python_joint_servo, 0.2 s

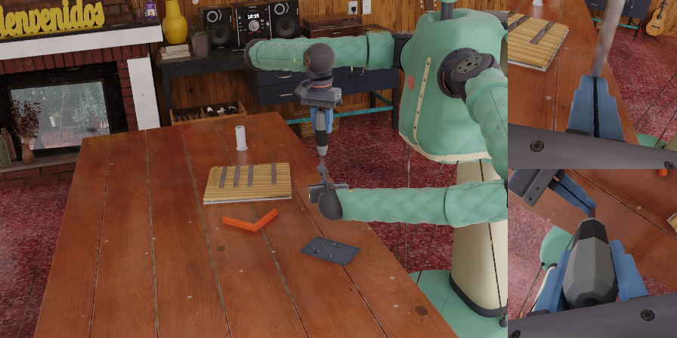R joints 94 11 -80 114 97 -98 58, 539 183 1086, 0 -1 -100, 71 -71 0, 34. L joints 57 72 -81 122 -21 48 -101, 542 194 907, -17 -97 -16, -99 17 0, 1. Torso joints 634. Camera 1000 1741 1659, -14 -91 -39, -98 19 -8
right.servo_j([1.634, 0.193, -1.401, 1.984, 1.694, -1.715, 1.021])
right.gripper.move(0.034)
left.servo_j([0.993, 1.261, -1.416, 2.124, -0.366, 0.836, -1.756])
left.gripper.move(0.001)
torso.move(0.634)

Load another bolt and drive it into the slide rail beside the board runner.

right.servo_j([1.631, 0.195, -1.399, 1.988, 1.691, -1.710, 1.021])
right.gripper.move(0.000)
left.servo_j([0.990, 1.261, -1.412, 2.124, -0.355, 0.838, -1.762])
left.gripper.move(0.000)
